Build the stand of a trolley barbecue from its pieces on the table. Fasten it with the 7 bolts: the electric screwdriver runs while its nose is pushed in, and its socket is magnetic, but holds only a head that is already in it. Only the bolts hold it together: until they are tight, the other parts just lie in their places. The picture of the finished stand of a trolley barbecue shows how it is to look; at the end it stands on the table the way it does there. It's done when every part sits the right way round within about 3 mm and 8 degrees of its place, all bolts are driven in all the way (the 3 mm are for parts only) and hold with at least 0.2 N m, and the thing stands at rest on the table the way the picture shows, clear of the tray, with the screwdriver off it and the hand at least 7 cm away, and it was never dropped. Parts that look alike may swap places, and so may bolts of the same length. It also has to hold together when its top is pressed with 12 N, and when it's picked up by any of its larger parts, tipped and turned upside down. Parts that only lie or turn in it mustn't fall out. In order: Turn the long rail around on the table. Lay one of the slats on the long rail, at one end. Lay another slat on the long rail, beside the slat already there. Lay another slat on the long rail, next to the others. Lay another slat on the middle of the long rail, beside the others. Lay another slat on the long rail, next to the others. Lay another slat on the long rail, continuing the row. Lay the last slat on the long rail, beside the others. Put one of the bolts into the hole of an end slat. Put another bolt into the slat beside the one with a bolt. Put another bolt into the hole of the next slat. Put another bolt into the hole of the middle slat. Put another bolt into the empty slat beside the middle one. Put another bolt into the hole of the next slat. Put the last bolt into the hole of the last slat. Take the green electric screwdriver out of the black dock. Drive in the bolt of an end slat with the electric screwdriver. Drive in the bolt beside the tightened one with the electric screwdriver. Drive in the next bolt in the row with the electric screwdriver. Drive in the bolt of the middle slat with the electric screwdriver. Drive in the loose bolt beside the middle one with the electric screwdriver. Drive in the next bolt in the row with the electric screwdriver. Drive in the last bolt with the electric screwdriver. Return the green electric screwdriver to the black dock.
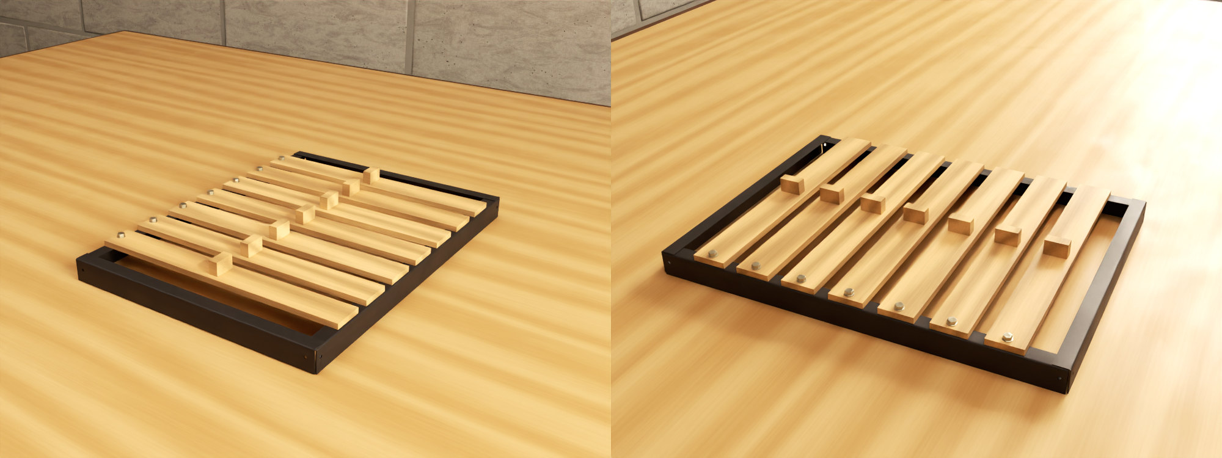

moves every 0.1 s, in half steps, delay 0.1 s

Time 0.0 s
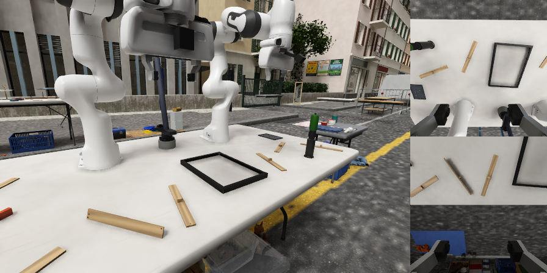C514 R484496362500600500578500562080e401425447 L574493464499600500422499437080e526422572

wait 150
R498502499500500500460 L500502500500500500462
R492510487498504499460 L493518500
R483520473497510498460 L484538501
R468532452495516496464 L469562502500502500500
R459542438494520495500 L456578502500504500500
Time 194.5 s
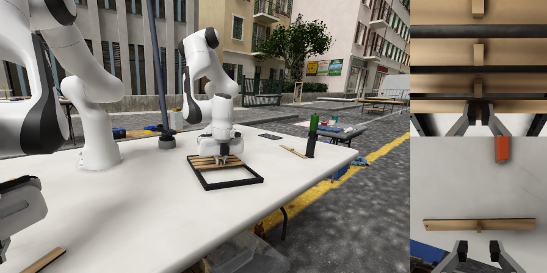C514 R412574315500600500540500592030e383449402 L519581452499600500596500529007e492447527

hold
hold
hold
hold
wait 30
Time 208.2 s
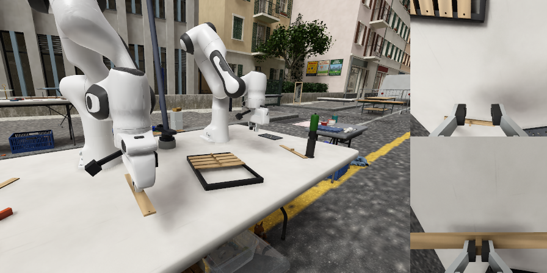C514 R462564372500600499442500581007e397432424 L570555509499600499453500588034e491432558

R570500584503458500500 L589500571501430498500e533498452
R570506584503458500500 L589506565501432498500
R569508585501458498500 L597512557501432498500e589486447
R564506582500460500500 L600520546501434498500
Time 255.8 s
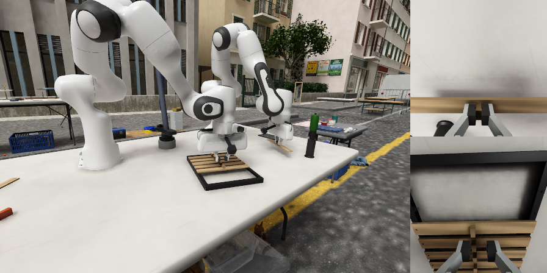C514 R517569438500600500403500476022e425445421 L602571513500600500486500599007e531431536

R420496426502526501500 L430474423501538498500
R415496423502528501500 L425484420500540500500
R416492425502528501500 L420490416500542500500
R415494427502528501500e443472510 L420494413499542502500
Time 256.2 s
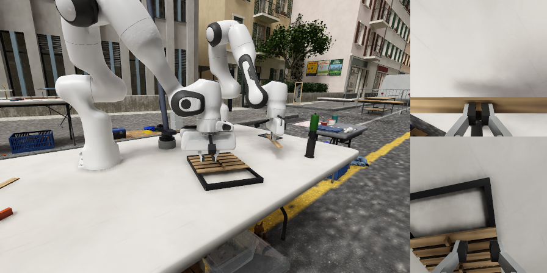C514 R501567423501600500400501494030e413437423 L588565498500600500513500599007e525429542

R416494425500528503500 L420496416499540502500
R413496426499526502500 L423498423499540502500
R412494430500526500500 L420498423500540500500
R406492436502528501500 L418500422500540500500
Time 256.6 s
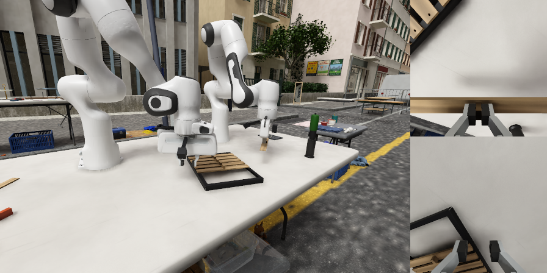C514 R482566408500600500401501514030e403432427 L571565481500600501542500591007e519430540

R405492440500528503500 L418500419499542502500
R401496442499528502500 L423500416499542502500
R400500446499528502500 L423500416499540502500
R401500452499528502500 L420502416499540502500
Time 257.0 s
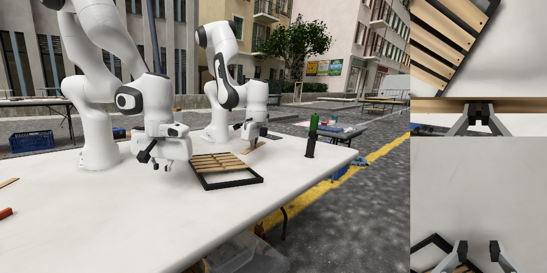C514 R462565396501600500406500534030e397427435 L554565464500600501567499574007e512434535

R400500461500528503500 L421506419497540500500
R395502467502528501500 L421510419497540500500
R393502470500526500500 L421512419500540500500
R393502470499526502500 L422512417500540500500
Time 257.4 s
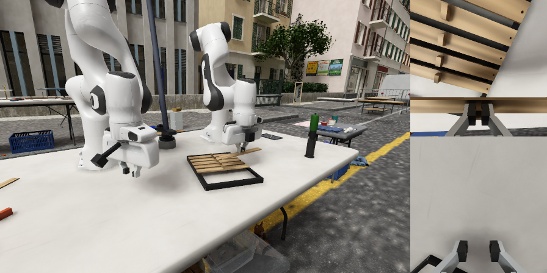C514 R441565388501600501415500552030e397425444 L537567447500600500586500551007e504440528

R390502474499528502500 L434526431499534502500
R388504477500528503500 L455542450499524502500
R387504481500528503500 L480548473499514502500
R386504483500528503500 L494540488
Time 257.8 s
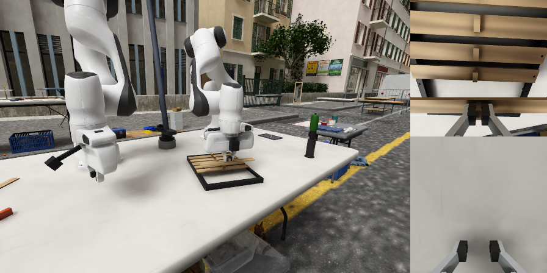C514 R417566383500600500427500568030e396424447 L524573434500600501595500531007e500449520

R387504488499528502500 L504524498
R389506492500528500500
R390508501500528500500
R389508505500528503500 L500500500
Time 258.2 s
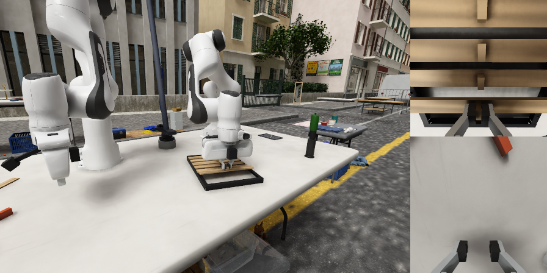C514 R393568381501600500442500581030e390424445 L524577434499600500595500530007e500450519

R390508511500528503500
R392510515499528502500
R393510520500526500500
R392508525502526501500
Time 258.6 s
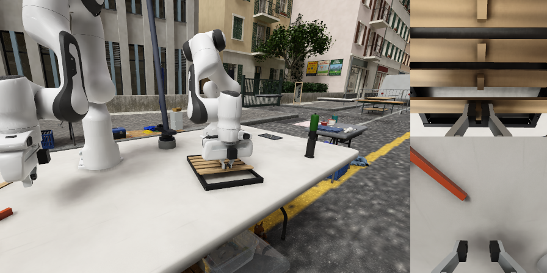C514 R370570383500600500460500591030e382424443 L524578434499600500595500530007e499450519

R393508528500528503500
R391510529499528502500
R392514532500528500500e434510501
R392514532500528500500
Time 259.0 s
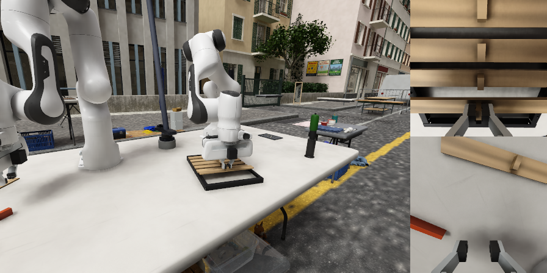C514 R348572390500600500478500598030e371426442 L524578434499600500595500530007e499450519

R399514532499526502500
R408510527499522502500
R430506521502516501500
R452502512502512501500
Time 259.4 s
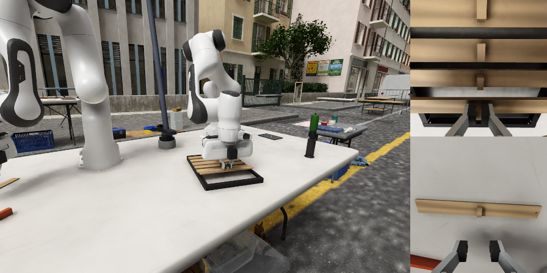C514 R327575396500600500496500600030e360428444 L524578434499600500595500530007e499450519

R476502505
R490500503499502502500
hold
hold
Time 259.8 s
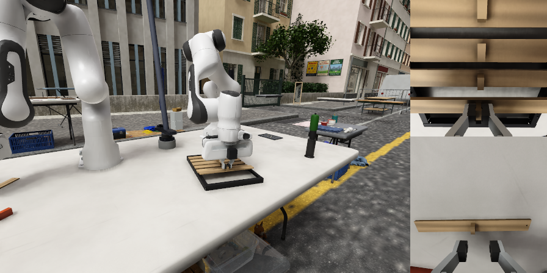C514 R323575397500600500500500600030e359429444 L524578434499600500595500530007e499450519

hold
hold
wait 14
L502504501
L503510502500502500500
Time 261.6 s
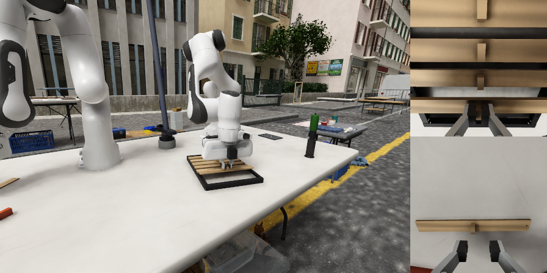C514 R323575397500600500499500600030e359429444 L524578434499600500595500530007e499450519

L503512502
L500510500
L498508499
L499506502
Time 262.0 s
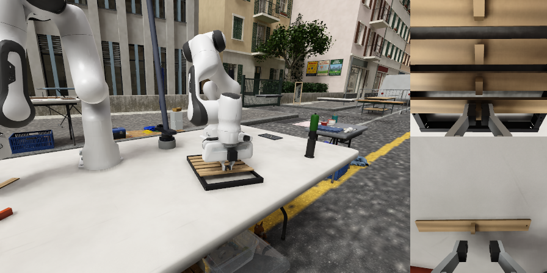C514 R323575397500600500499500600030e359429444 L524580434499600501596500529007e499452517

L502506501
L502506501
hold
hold
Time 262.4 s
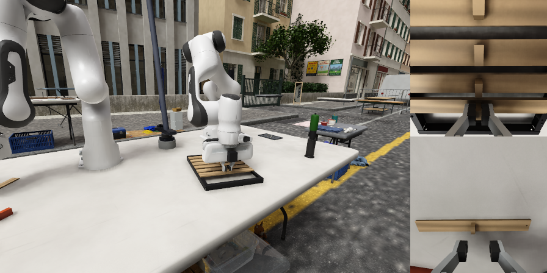C514 R323575397500600500499500600030e359429444 L524581434500600500596500529007e499452517

hold
hold
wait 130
R501504498
R503512492
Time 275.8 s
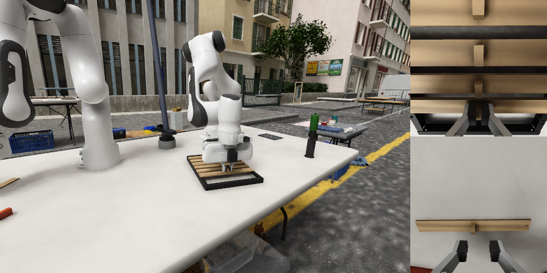C514 R323575397500600500499500600030e359429443 L524581434500600500596500529007e499452517

R507524488500498500500
R508538486
R510544490
R508538496
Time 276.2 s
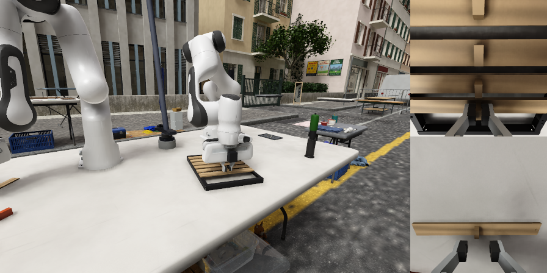C514 R324581395500600500499500600030e352433437 L524581434500600500596500529007e499452517

R503524500
hold
R500502500
R500500500500498500470
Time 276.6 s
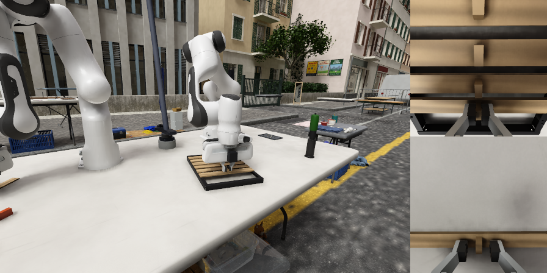C514 R325585394500600500499500600030e350435434 L524581434500600500596500529007e499452517

hold
hold
hold
hold
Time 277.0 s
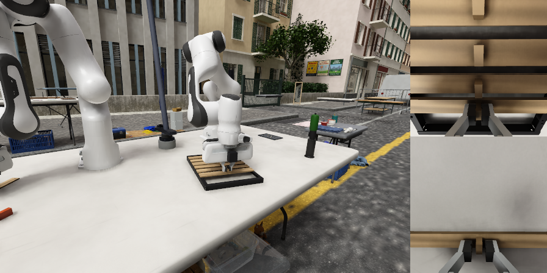C514 R325585394500600500498500600007e350436434 L524581434500600500596500529007e499452517

hold
hold
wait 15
L500504500500500500515
hold
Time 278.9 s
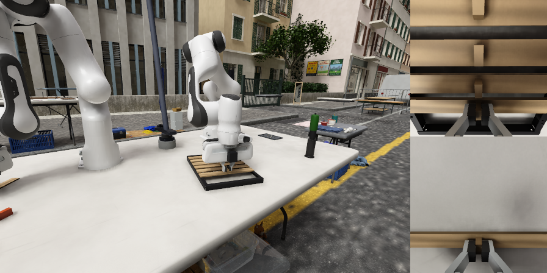C514 R325585394500600500498500600007e350436434 L524581434500600500596500529007e499452517

hold
hold
R500498500 L500496500
R500482497 L500480500
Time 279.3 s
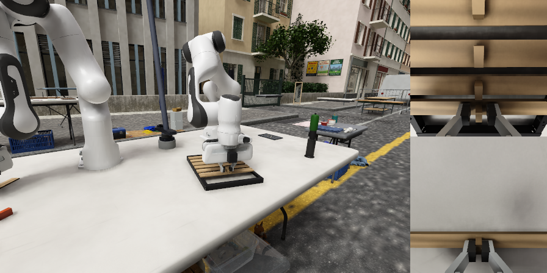C514 R325585395500600500498500600007e350435434 L524581434500600500596500529022e499452517

R501460496 L499460502500498500500
R508432493500504500500 L511442516500486500500
R520418493500506500500 L525432536500470500492
R552430484500510500500 L545440560500452500500
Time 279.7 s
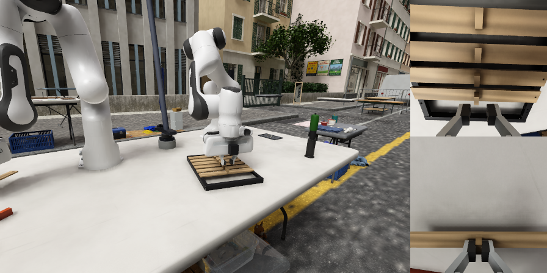C514 R327573393499600500500500600007e362428443 L527570438500600500592500539022e501445524

R586460474501514498500 L553456576502438501500
R605482466503516500500 L559470586503430500500e530454554
R606492461502516501500 L561472585501430498500
R607498460500518500500 L561476585501430498500
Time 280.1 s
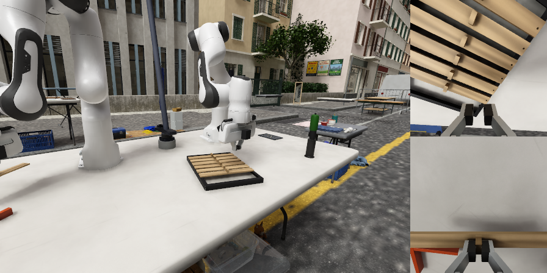C514 R346567386499600500512500599007e377424445 L539562454500600500564500577014e507434536

R602500459498518499500 L561478585500430500500
R589496467500514497500 L554482575502438501500
R578494475501512498500 L544484562503450500500
R573494479500510500500 L537486555503456500500
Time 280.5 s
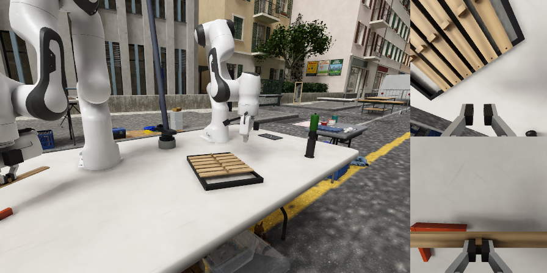C514 R365566380500600501524499597007e384424444 L550558469499600500524501597014e515427547

R577492480500512500500 L539486561503452500500e491490538
R587492480498514499500 L545484570501444498500
R597494480498516499500 L547480574501438498500e425506531
R605498483500516500500 L553482579501434498500
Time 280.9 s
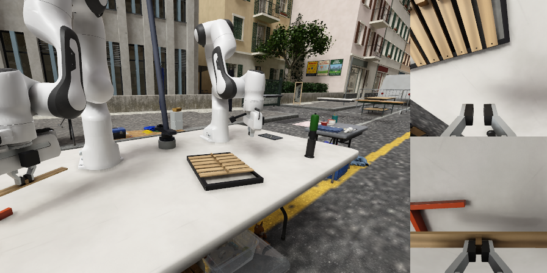C514 R383565375500600500534500594007e389424444 L559554483499600500485500599014e509426555

R609498486500518500500 L558484583501432498500e425518514
R612496490498518499500 L559484586500430500500
R611496495500518497500 L559484586500430500500e447520501
R610498499501516498500 L562484588503430500500
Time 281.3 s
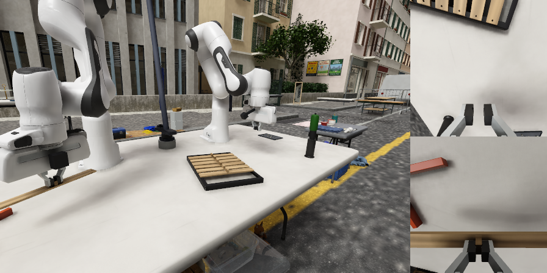C514 R406564373499600500547500588007e392424443 L571551500499600499439501579014e496430557

R609498504501518498500 L563488589503430500500e469518485
R610498506498518499500e485508469 L564494592500430500500
R612498510500516497500 L564496592501430498500
R612498513500516497500 L562498588503430500500
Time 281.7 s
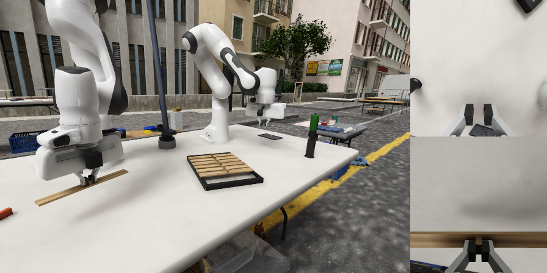C514 R429563374499600500559501581007e390426438 L584550519499600499408500538014e493432553

R613500519501518498500 L561496582501430498500e523502462
R611500528501518498500 L564496582501430498500
R609502534501518498500 L565494583501430498500e542498459
R607504537501518498500 L565492583501430498500
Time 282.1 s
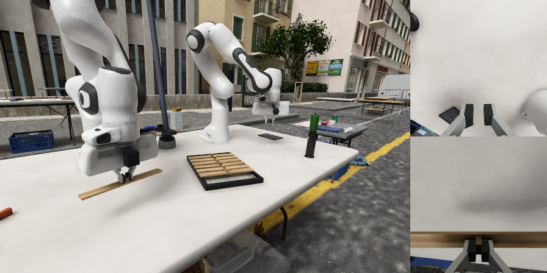C514 R453563379500600500569500572007e392429431 L598549536499600499401499488014e501432546

R606506538501518498500 L564492582501432498500
R605506540500518500500 L559496578503436500500e567492477
R604506544500518500500 L550500567502448501500
R600506549501518498500 L533500547501464498500
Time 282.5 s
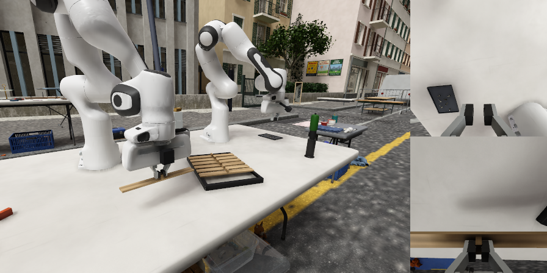C514 R472564386499600500578501563007e398432425 L609548551499600499414499449014e510430542

R598504552500518497500 L520500527501478498500
R594504557498518499500e546524484
R592504563500518500500
R590506567501518498500
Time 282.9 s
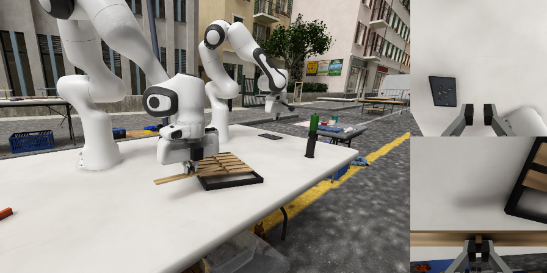C514 R495565399499600500587501550007e410438420 L612548556500600500422499437014e517429541

R589506568500518497500
R586508569498516499500
R586506569498516499500
R589502565500518500500e556532504
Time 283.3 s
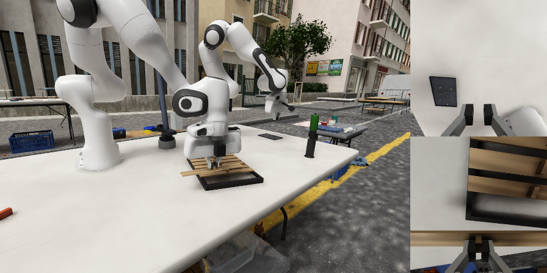C514 R514567413500600500593500538007e423443421 L612548556500600500422500437014e517430541

R580510559501516498500
R557532547500512497500
R531548533500506497500
R512548514
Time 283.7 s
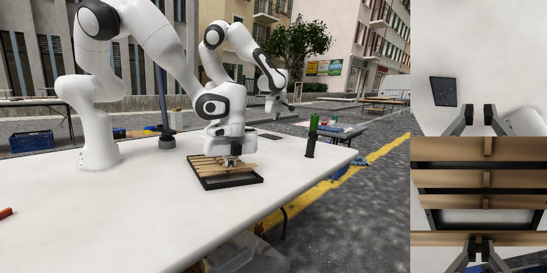C514 R526571423500600500596500529007e431449422 L612548556500600500422500437014e517430541

R502534501
R498516499
R500502500500500500500
R500500500
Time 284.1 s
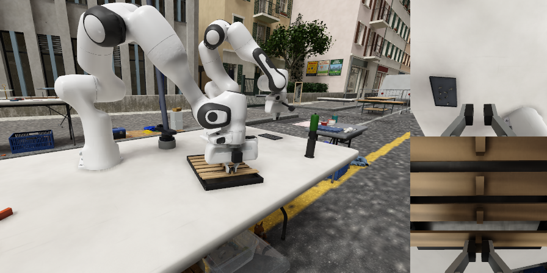C514 R527577424500600500596500529007e435453421 L612548556500600500422500437014e517429541

hold
hold
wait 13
R500502500
R502508501500498500500
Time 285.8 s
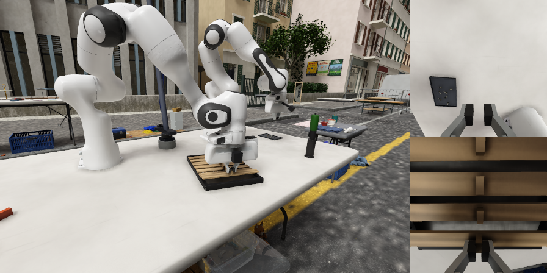C514 R527577424500600500596500529007e435454421 L612548556500600500422500437014e517429541

R502510501
R503508500
R501506498
R499506502
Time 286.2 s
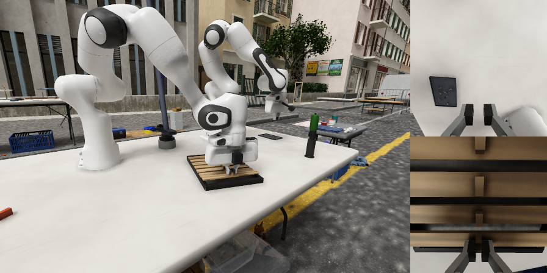C514 R528579424500600500596500530007e436455420 L612548556500600500422500437014e517429541

R499506502
R499504502
hold
hold
